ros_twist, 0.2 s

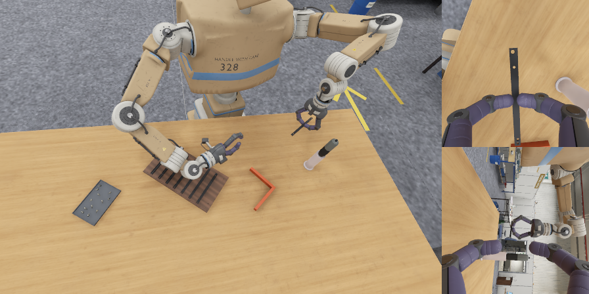R 352 -89 904, -26 97 0, -3 -1 100, 34, tips 0 -25 130, 0 25 131. L 360 210 890, 0 1 -100, 93 36 1, 4, tips 0 10 130, 0 -10 130. Base. Camera 714 -417 1637, -42 28 -86, 36 92 12

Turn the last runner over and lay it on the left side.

right_twist: {linear: {x: 0.006, y: 0.031, z: -0.002}, angular: {x: -0.21, y: 0.89, z: 0.00}}
right_gripper: {position: 0.034}
right_thumb: {thumb_x: 0.000, thumb_y: 0.000, thumb_z: 0.000}
right_index: {index_x: 0.000, index_y: 0.000, index_z: 0.000}
left_twist: {linear: {x: -0.060, y: -0.219, z: 0.016}, angular: {x: -0.01, y: -0.02, z: -0.19}}
left_gripper: {position: 0.000}
left_thumb: {thumb_x: 0.000, thumb_y: 0.000, thumb_z: 0.000}
left_index: {index_x: 0.000, index_y: 0.000, index_z: 0.000}
cmd_vel: {linear: {x: 0.000, y: 0.000}, angular: {z: 0.00}}
